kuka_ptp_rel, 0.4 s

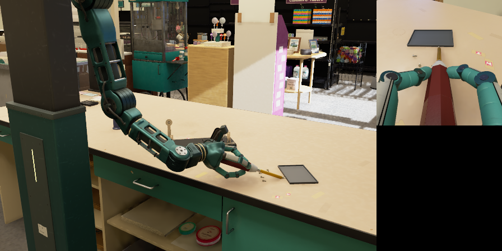R joints 81 7 55 100 -70 10, 325 -411 53, 63 -66 -42, -77 -43 -48, 24, tips 0 -21 151, 18 11 151, -16 9 151. Torso joints 728. Base. Camera -717 -969 543, 76 58 -28, 60 -80 -1

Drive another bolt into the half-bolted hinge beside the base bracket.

PTP_REL {A1 -0.77, A2 0.95, A3 -1.66, A4 1.26, A5 0.75, A6 -0.36}
GRIP(8.9)
SET_index({index_x 0.0, index_y 0.0, index_z -0.9})
